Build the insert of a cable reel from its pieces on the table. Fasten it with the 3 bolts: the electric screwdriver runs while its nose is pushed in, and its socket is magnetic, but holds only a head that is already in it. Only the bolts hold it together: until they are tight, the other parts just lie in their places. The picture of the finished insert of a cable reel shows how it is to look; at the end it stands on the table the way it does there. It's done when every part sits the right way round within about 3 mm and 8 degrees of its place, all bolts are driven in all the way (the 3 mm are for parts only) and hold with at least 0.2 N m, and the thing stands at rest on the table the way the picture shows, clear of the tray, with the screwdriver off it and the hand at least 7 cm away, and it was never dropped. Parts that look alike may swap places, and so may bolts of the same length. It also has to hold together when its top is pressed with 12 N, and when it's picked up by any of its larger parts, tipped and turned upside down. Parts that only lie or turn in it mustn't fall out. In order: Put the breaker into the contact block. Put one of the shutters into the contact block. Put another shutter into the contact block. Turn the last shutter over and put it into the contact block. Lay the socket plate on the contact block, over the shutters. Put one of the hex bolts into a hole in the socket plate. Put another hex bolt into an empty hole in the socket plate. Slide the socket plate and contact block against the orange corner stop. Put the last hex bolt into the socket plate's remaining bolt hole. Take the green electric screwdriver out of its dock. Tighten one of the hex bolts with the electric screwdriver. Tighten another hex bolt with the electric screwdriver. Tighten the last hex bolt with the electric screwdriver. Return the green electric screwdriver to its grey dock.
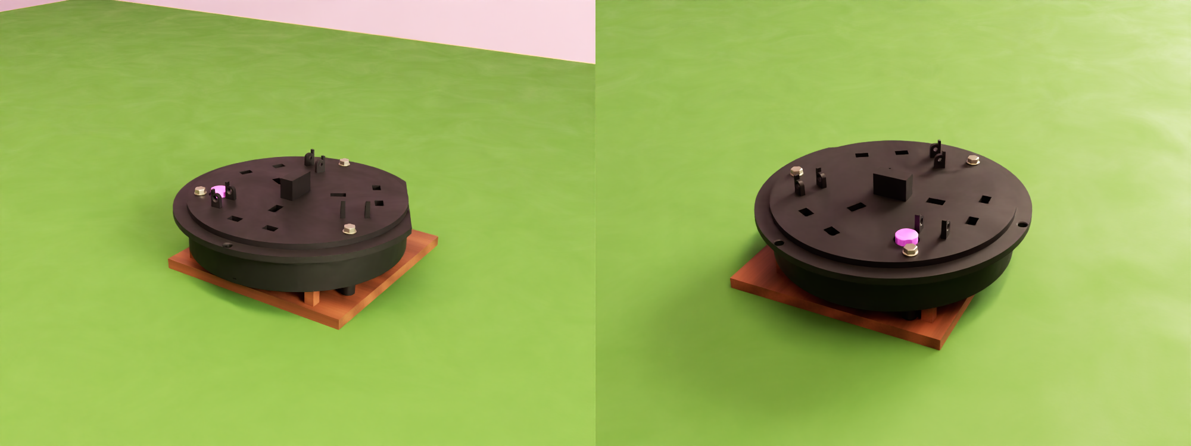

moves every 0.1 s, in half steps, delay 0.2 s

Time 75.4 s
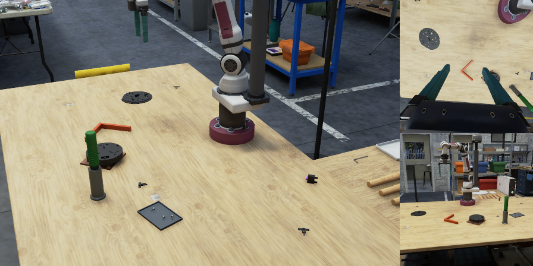C527 R442626692499600500539500408080

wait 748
R500500500500500500460
R498502492498500501460
R493506481496500501460
R489512462490498501500
R484520438485498500461
R480526416480498502500
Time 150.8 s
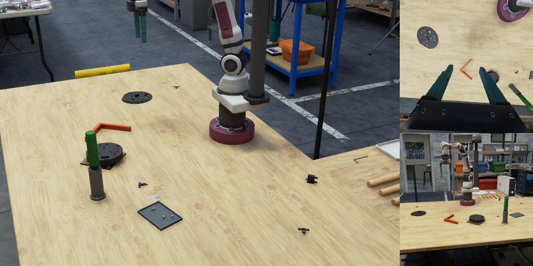C527 R441626690499600498539499408057

R480530402475500501500
R484532392473500500500
R490534386472500498500
R496532385471502494500
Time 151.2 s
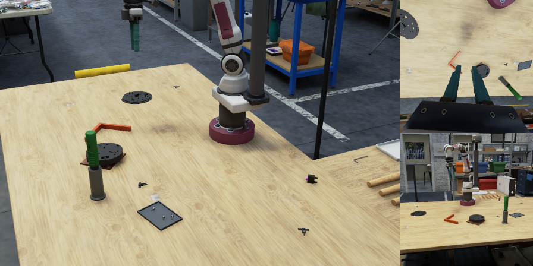C527 R437632672499599484540486409025

R502530383473502491500
R510530383474504489500
R521530386473504487500
R528530388475506484500
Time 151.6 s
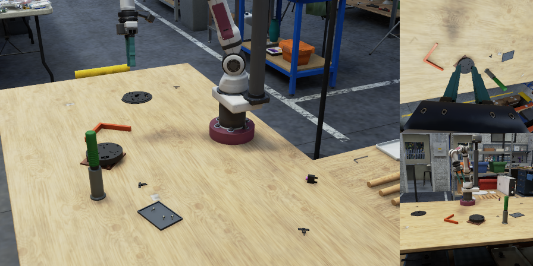C527 R437639648504594467538468413025

R531530391477506484500
R537530396478506481500
R542528399479508479500
R548528401481508476500
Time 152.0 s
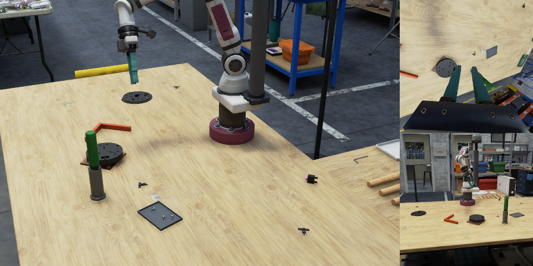C527 R442645628511588454531453417025

R556526405485508475500
R565528406486508473500
R568528412490508472500
R572530417492508471500
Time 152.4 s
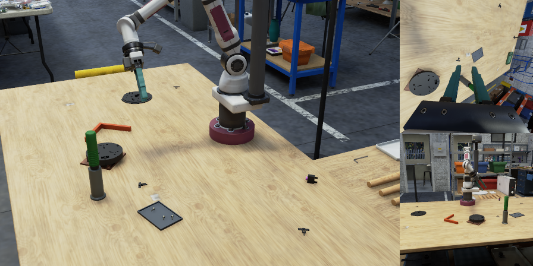C527 R453652605524578443516439423025

R577530422494510471500
R581528427497510470500
R585526434500508471500
R591526439502506470500
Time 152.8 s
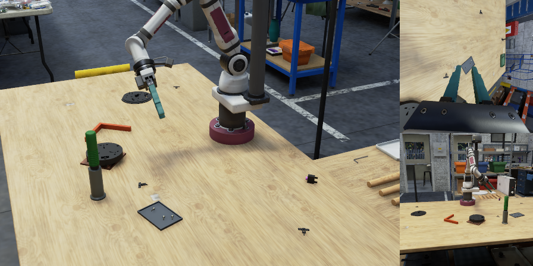C527 R468658588535570437498434425025

R594528444504506472500
R598532449507506473500
R599534453509506474500
R600534459511506474500
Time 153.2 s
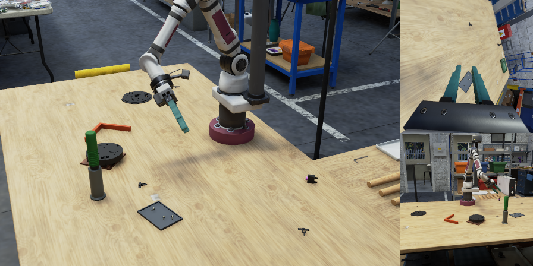C527 R487664576545564438482438423025

R605532466514504475500
R607532473516502477500
R608532479517502480500
R607532488518502482500
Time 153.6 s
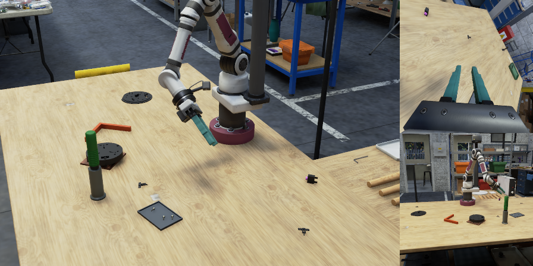C527 R508672568554561442469450419025

R609530494520502484500
R608530500521500486500
R608530506521500488500
R606530513520500490500
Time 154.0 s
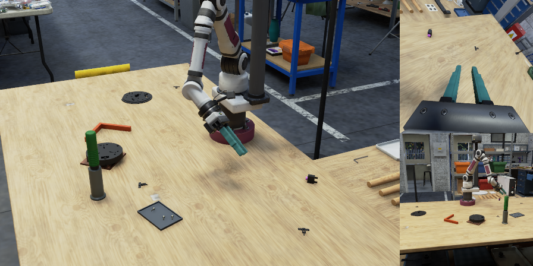C527 R531678565560562450463466414025

R605530518521498492500
R605532524521498492500
R607532532521498494500
R606534536522496496500
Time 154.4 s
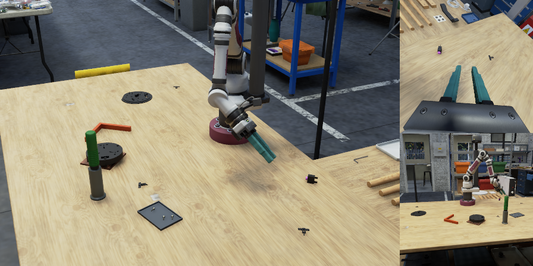C527 R552685568564566459462481410025

R601534540520496498500
R586534538516496499500
R564534534513498501500
R542528523510498499500
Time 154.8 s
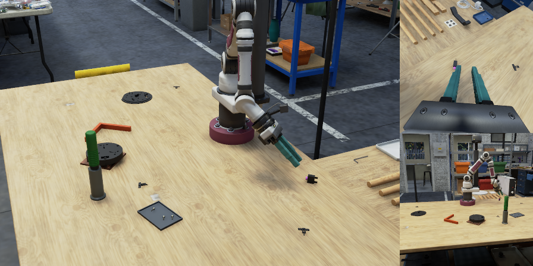C527 R574692575565570470463495407025

R522520512
R510510505
hold
hold
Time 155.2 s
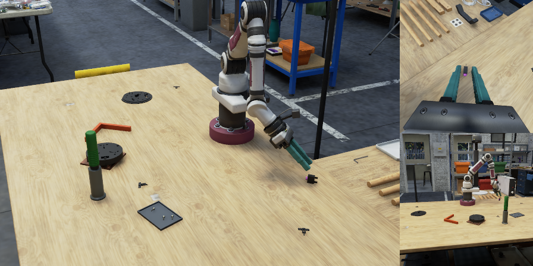C527 R581697579565572475464501407025

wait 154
R500502500
R498508501
R498514501
R498522499
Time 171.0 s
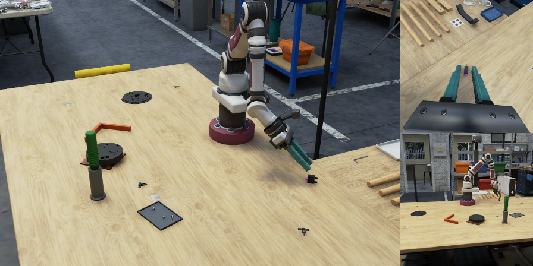C527 R581698579566571475464501407025

R499526498500502500500
R498528499
R498526501
R498520501
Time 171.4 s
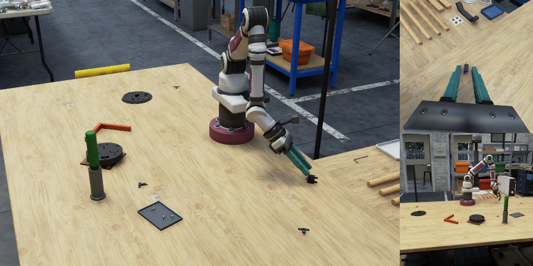C527 R581702579566571475463501407025

R500514500
R500510500
hold
hold
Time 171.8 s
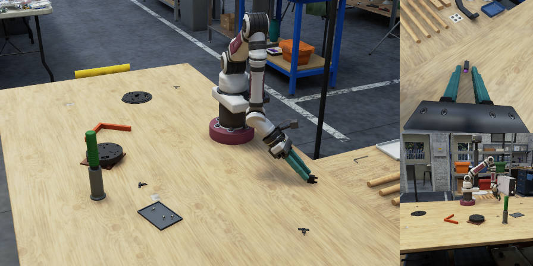C527 R581706579566571475463501407025

hold
R500500500500500500474
hold
hold
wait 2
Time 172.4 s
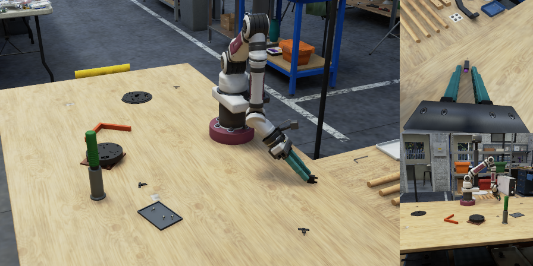C527 R581707579565571475463501407017

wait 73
R500498500
R500490500
R499478498
R499462496498500501500
